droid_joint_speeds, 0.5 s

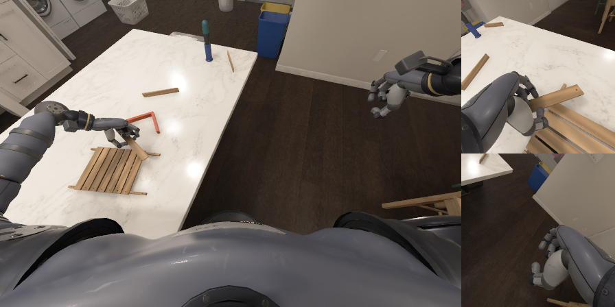R joints -8 77 30 131 67 -89 44, 419 -401 275, 0 0 -100, 98 -21 0, 17, tips 17 25 107, 17 69 108, 7 44 74, -10 40 66, -22 39 59. L joints 19 64 -21 84 104 -75 -40, 454 392 63, -29 -23 -93, -71 70 5, 12, tips 18 -28 107, 18 -64 108, 6 -45 63, -11 -43 56, -21 -42 51. Torso joints 664. Base. Camera 114 -1 596, 47 -1 -89, -2 -100 0

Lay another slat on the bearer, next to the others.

[0.00, 0.00, 0.00, 0.00, 0.00, 0.00, 0.00, 0.82, 0.000, 0.000, 0.000, 0.000, 0.000, 0.000, 0.000, 0.000, 0.000, 0.000, 0.000, 0.000, 0.000, 0.000, 0.000, 0.05, -0.03, -0.23, 0.36, -0.08, -0.63, -0.76, 1.00, 0.000, 0.000, 0.000, 0.000, 0.000, 0.000, 0.000, 0.000, 0.000, 0.000, 0.000, 0.000, 0.000, 0.000, 0.000, 0.000, 0.000, 0.000, 0.000]
